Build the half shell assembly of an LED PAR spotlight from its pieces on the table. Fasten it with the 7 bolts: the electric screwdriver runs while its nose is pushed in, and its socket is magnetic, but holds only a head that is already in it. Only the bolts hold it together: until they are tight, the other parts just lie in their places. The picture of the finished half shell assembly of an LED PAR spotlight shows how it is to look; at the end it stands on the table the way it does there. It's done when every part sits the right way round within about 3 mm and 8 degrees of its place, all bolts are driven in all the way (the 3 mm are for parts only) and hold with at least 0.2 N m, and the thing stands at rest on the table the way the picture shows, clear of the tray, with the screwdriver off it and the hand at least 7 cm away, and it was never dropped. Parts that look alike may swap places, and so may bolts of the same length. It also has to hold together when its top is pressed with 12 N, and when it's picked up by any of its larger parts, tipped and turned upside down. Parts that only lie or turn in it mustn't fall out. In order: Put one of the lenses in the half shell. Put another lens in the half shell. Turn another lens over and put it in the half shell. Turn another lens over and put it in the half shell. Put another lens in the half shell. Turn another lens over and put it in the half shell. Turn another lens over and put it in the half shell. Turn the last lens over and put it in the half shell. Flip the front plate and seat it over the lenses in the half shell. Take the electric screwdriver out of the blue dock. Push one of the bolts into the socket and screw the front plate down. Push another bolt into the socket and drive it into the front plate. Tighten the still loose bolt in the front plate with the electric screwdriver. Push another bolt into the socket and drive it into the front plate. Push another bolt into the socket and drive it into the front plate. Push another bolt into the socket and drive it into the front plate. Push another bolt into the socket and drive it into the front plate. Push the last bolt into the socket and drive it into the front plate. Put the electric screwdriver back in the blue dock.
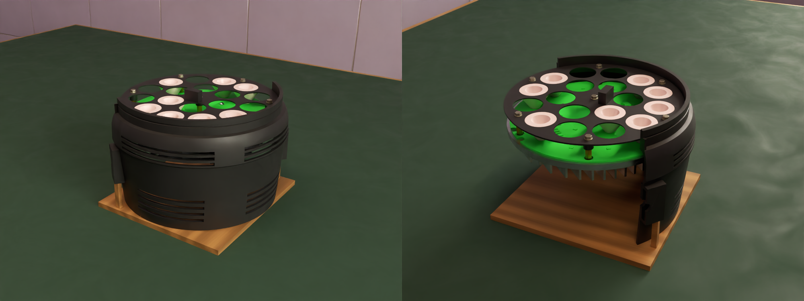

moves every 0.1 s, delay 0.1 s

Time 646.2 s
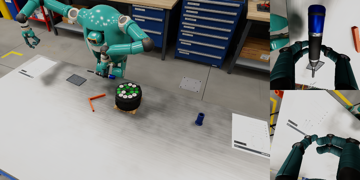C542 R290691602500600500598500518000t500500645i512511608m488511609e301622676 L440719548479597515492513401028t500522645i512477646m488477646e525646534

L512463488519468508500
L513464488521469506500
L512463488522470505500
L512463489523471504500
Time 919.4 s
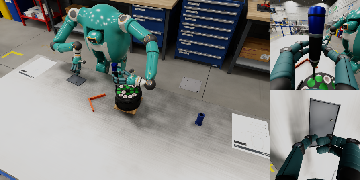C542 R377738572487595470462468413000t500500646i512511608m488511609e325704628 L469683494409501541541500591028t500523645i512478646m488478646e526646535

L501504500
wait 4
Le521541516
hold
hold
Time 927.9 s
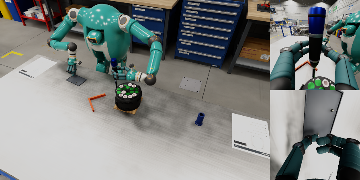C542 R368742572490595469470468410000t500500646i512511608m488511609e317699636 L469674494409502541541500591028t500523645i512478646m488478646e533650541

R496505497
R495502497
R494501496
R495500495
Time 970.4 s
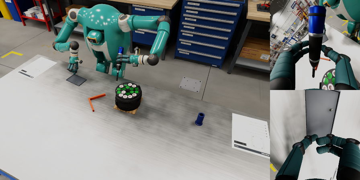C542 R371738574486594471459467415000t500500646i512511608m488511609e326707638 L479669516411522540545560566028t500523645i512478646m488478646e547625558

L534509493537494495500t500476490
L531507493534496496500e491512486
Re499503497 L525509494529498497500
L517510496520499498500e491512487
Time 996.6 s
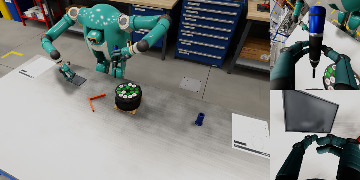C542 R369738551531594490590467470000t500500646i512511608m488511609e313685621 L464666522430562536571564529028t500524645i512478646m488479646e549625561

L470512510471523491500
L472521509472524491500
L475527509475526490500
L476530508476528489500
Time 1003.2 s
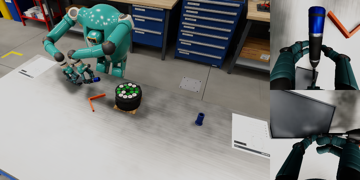C542 R376743550531594490590467470000t500500646i512511608m488511609e316688618 L412729538542589486468500405028t500524645i512478646m488478646e456654529

L497499501
R501499500
hold
hold
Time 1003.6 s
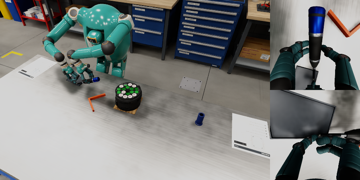C542 R376742550531594490590467470000t500500646i512511608m488511609e316688618 L411729539542589486468500405028t500524645i512478646m488478646e455654529

hold
Lm500520493
hold
hold
Lt500475489
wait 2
Li500519493m500520492
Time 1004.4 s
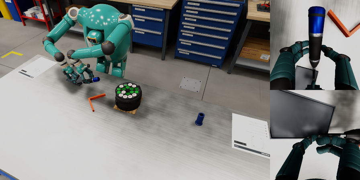C542 R377742550531594490590467470000t500500646i512511608m488511609e316688618 L411729539542589486468500405028t500523645i512478646m488478646e455654529

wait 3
R501500500
R502500499
hold
R501500500
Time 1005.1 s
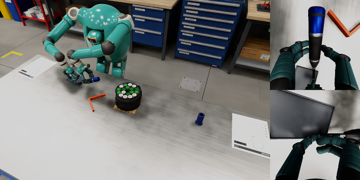C542 R377742550531594490590467470000t500500646i512511608m488511609e317689618 L411729539542589486468500405028t500523645i512478646m488478646e455654529

R502500500
Lt500476490
R501500499
hold
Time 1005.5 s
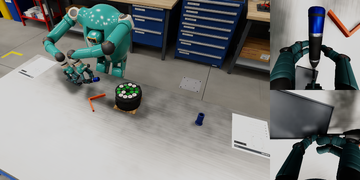C542 R378742550531594490590467470000t500500646i512511608m488511609e317689617 L411729539542589486468500405028t500523645i512478646m488478646e455654529

R501500500
hold
R501500500
R501500500
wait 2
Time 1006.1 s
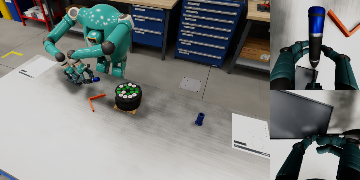C542 R378742550531594490590467470000t500500646i512511608m488511609e317689617 L411729539542589486468500405028t500523645i512478646m488478646e455654529

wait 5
R501500500t500499500
hold
R501500499
R501500499
R502500500
hold
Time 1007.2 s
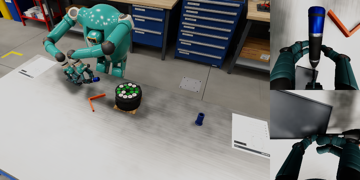C542 R378742549531594490590467470000t500500645i512511608m488511609e318689617 L411729539542589486468500405028t500523645i512478646m488478646e455654529

R501501500
hold
hold
hold
Rt500499501
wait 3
Rt500499502e503505501
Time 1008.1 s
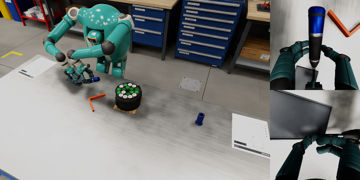C542 R379742549531594490590467470000t500501645i512511608m488511609e318689617 L411729539542589486468500405028t500523645i512478646m488478646e455654529

hold
R501501500t500498501 L500499500498501501500
R501501500 L500499501493504502500
Rt500497501 L500499502489506504500
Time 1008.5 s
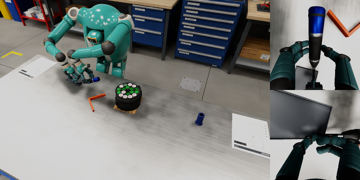C542 R379742549531594490590467470000t500501645i512511608m488511609e318690617 L411729539541589481466495406028t500523645i512478646m488478646e455653529

R500501500 L500499503487507505500
L500499502487507504500
L500500502487507504500
L500500502487507504500
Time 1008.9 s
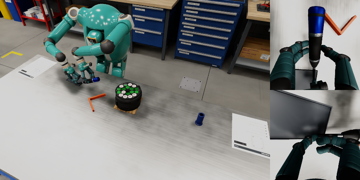C542 R379742549531594490590467470000t500501645i512511608m488511609e318690617 L411729539532586460457475413028t500523645i512478646m488478646e454652529

L501500503487507504500
L501500503487507505500e490496504
Rt500497502 L500500502487507505500e485490505
L500500502487507504500e481487508
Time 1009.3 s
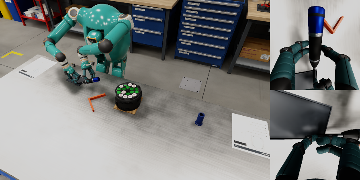C542 R379742549531594490590467470000t500500645i512511608m488511609e318690617 L412730539521578441451456425028t500523645i512478646m488478646e450650531

L501500502487507504500e478487510
L500500502489506504500e481489510
Rt500497501 L500501501494503502500
hold
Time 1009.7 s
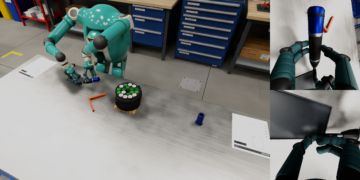C542 R379742549531594490590467471000t500500646i512511608m488511609e318690617 L412730540512569428448442437028t500523645i512478646m488478646e443646534

R501502500
L500499500
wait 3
Rt500498501
hold
Li500520493
hold
hold
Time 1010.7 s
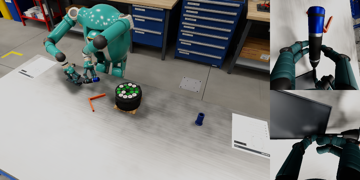C542 R379742549531594490590467470000t500500646i512511608m488511609e318690617 L412730540512569428448443437028t500523645i512478646m488478646e443646534

R500501500
R499500501
R498499501 L501499500
R495497502 L502497500
R493495502t500500501 L503495499502499499500
R491494503t500501499 L504494498506497497500
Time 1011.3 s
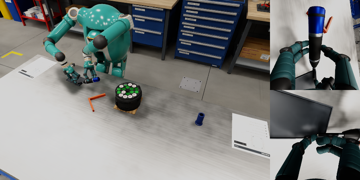C542 R377741550531594490590467470000t500498647i512511608m488511609e317689618 L412729539513569429448444436028t500523645i512478646m488478646e444645534

R489495503t500502499 L504494498511494496500m500521492
R486496503 L504493496515492495500
R486496502 L504493495519490494500
R489497501 L505494496520489493500
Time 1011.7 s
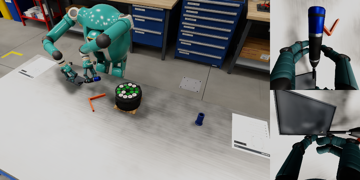C542 R372739551531594490590467470000t500500646i512511608m488511609e314687621 L415727538525581447453463420028t500523645i512478646m488478646e451641530

R493499500 L505494496520489493500
R497500500 L505494495519490494500
L504494495517491495500
L503496497514493495500
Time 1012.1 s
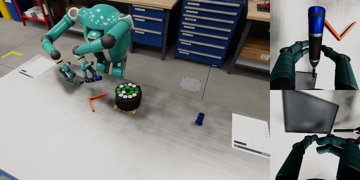C542 R370739551531594490590467470000t500500646i512511608m488511609e313687621 L417725537538589473463488408028t500523645i512478646m488478646e457641528

L501497498509495497500
hold
hold
hold
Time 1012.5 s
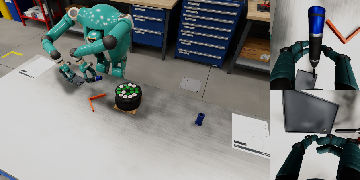C542 R370739551531594490590467470000t500500646i512511608m488511609e313687621 L418724536542590486468500405028t500523645i512478646m488478646e459642527

hold
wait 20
R504501500 L498501501
R508503500 L496503502
R512505499 L493505503
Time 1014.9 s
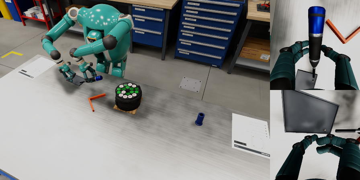C542 R371739551531594490590467470000t500500646i512511608m488511609e314687621 L417725537542590486468500405028t500523645i512478646m488478646e458643527

R514506498 L491506504500500499500
R512506498 L491506504
R508506499 L493505503
R504505499 L496503501
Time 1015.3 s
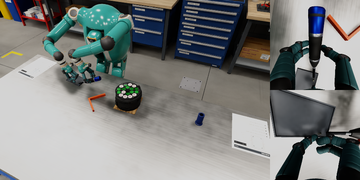C542 R376741550531594490590467470000t500500646i512511608m488511609e317689619 L414728538543589486468500405028t500523645i512478646m488478646e454646529

R502504500 L497502501
R501502500
L499500500
hold
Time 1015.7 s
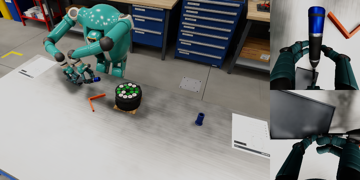C542 R377743550531594490590467470000t500500646i512511608m488511609e317690618 L413729538543589486468500405028t500523645i512478646m488478646e454646529

hold
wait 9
L499499501
R501500500 L498499502
L497499502
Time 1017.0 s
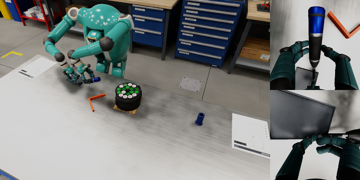C542 R377743550531594490590467470000t500500646i512511608m488511609e317690618 L412729539543589486468500405028t500523645i512478646m488478646e453646529

L497499501
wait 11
Li500520492
hold
R501500500
hold
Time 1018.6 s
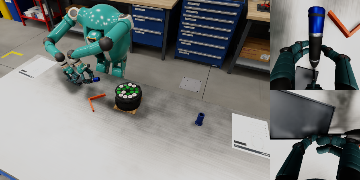C542 R377743550531594490590467470000t500500646i512511608m488511609e317690618 L412729539543589486468500405028t500523645i512478646m488478646e453647530

R502500499
R502500499
R502500499
hold
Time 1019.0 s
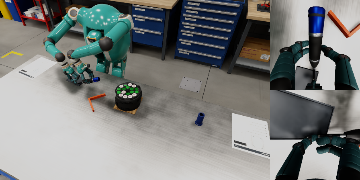C542 R378743550531594490590467470000t500500646i512511608m488511609e318690618 L412729539543589486468500405028t500523645i512478646m488478646e453647530

R501500500
R501500500
hold
hold
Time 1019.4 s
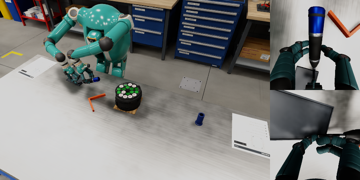C542 R378743550531594490590467470000t500500646i512511608m488511609e318690618 L412729539543589486468500405028t500523645i512478646m488478646e453647530

R501500500
hold
hold
hold
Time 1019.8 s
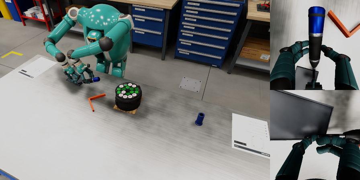C542 R378743550531594490590467470000t500500646i512511608m488511609e318690617 L412729539543589486468500405028t500523645i512478646m488478646e453647530

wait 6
Rt500501499
L499499501496502501500
L500499502491505503500e496491501
L500499503488507504500
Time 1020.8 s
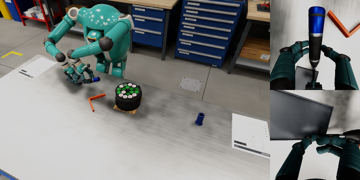C542 R378743550531594490590467470000t500499646i512511608m488511609e318690617 L412729539541589481466496406028t500523645i512478646m488478646e452645530

L500499503487507505500
L500499503487507505500
Rt500502500 L501500502487507504500
L501500502487507504500
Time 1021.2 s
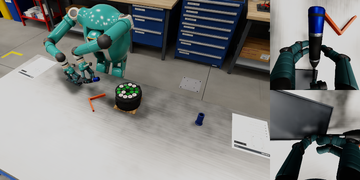C542 R378743550531595490590467470000t500499646i512511608m488511609e318690617 L412729539532586460457476413028t500523645i512478646m488478646e449643531

L501500502487507504500
Rt500502499 L501500502487507504500
L501500502487507504500
L501500502487507504500t500476491
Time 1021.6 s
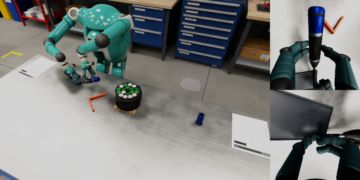C542 R378743550531594490590467470000t500500646i512511608m488511609e318690617 L412729540522578441451457424028t500523645i512478646m488478646e445643533

L501500502487507504500
L500500502491505503500
L500500501496502502500
hold
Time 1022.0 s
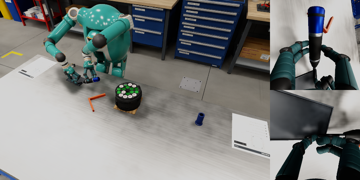C542 R378743550531595490590467470000t500500646i512511608m488511609e318690617 L412729540513569428448443436028t500523645i512478646m488478646e442644535

hold
L499499501
hold
hold
R500500500t500503498
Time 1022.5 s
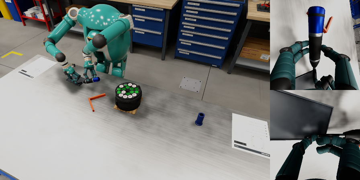C542 R378743550531595490590467470000t500500646i512511608m488511609e318690617 L412729540512568428448443437028t500523645i512478646m488478646e442645535

hold
hold
Lt500476490
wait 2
R499499500 L500499500
R498497501
R496495501 L501498500500500499500
R493493502t500500501 L502497499
R489492502t500498501 L503495498502499499500
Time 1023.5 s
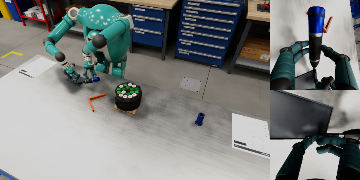C542 R377741550531594490590467470000t500502644i512511608m488511609e317689618 L412729540513569428448443436028t500523645i512478646m488478646e442644535

R485492502t500498501 L504494498507497498500
R484494502 L505494497512494496500
R487496501 L505494496516491494500
R492498501 L505494495519489493500e520490491
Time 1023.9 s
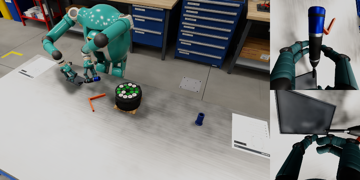C542 R371738551531594490590467470000t500500645i512511608m488511609e314687621 L414727539520576439450454427028t500523645i512478646m488478646e448641531

L504493495520489493500
R499500500 L504493495520489494500
L505494495520490494500
R500500500 L504495496517491495500
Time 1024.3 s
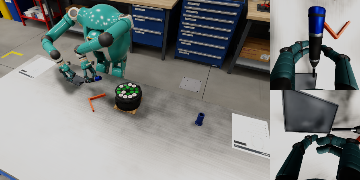C542 R370738551531594490590467470000t500500645i512511608m488511609e313687621 L417725537536588468460483410028t500523645i512478646m488478646e457639528

L503496497512493496500
L502497498507496497500
hold
hold
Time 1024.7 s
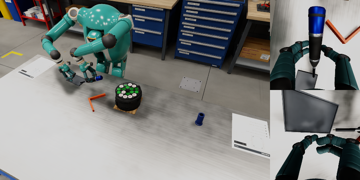C542 R370738551531594490590467470000t500500645i512511608m488511609e313687621 L418724536543589486468500405028t500523645i512478646m488478646e459640527

hold
hold
hold
hold
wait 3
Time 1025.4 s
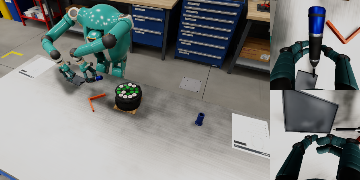C542 R370738551531594490590467470000t500500645i512511608m488511609e313686621 L418724537543589485468500405028t500523645i512478646m488478646e459640527

hold
hold
hold
hold
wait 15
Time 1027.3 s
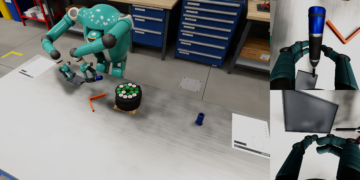C542 R370738551531594490590467470000t500500645i512511608m488511609e313687621 L418724537543589485468500405028t500523645i512478646m488478646e459640527

Li500519493
hold
hold
hold
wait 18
